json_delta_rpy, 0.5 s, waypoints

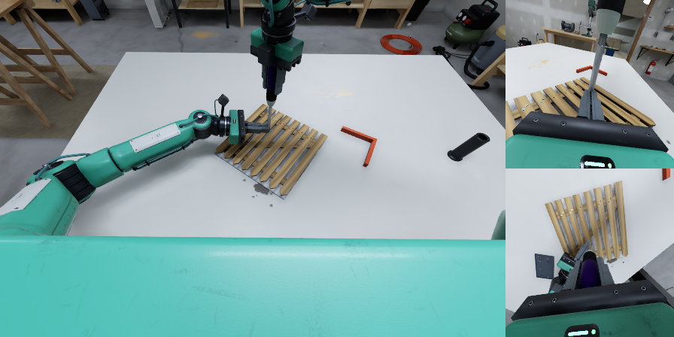R 580 -47 266, 0 -1 -100, -64 -76 1, 29. L 579 -38 106, 9 -98 -16, -100 -9 0, 1. Base. Camera 124 1 601, 52 0 -86, 1 -100 0

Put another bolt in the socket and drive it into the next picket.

{"right": {"position": {"x": 0.1, "y": 0.2, "z": 0.7}, "rotation": {"roll": 0.1, "pitch": -0.4, "yaw": 0.0}, "grip": 0.00}, "left": {"position": {"x": -0.5, "y": -0.1, "z": -0.9}, "rotation": {"roll": 0.0, "pitch": 0.0, "yaw": -0.1}, "grip": 0.14}}
